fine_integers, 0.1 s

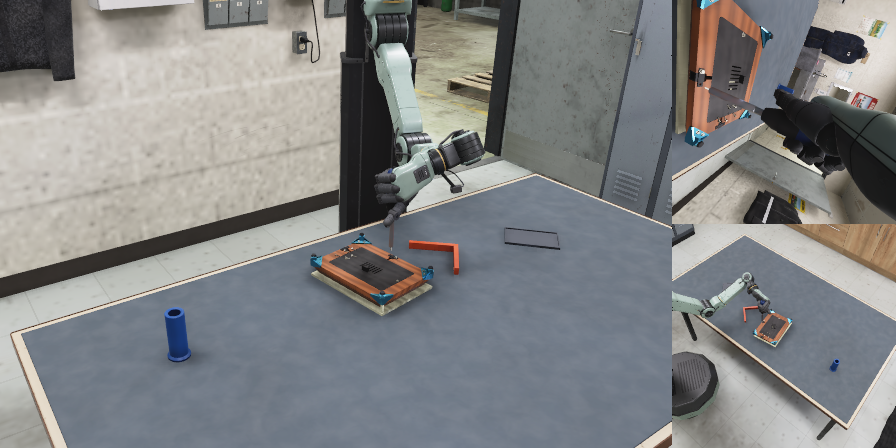R 672 -100 199, -45 -81 -37, 89 -45 -8, 0, tips 80 115 94, 28 39 89, 7 36 73, -15 35 63. Base. Camera 2132 -265 836, -90 5 -44, 5 100 1
67214,-9956,19867,18730,12213,-13364,0,8032,11469,9439,2817,3935,8916,726,3588,7272,-1521,3491,6291,0,0,0

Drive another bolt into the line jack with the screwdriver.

67324,-9955,19544,18781,12241,-13308,0,7900,11450,9577,2838,4145,8188,691,4065,6927,-1557,3900,5833,-24,1,-1
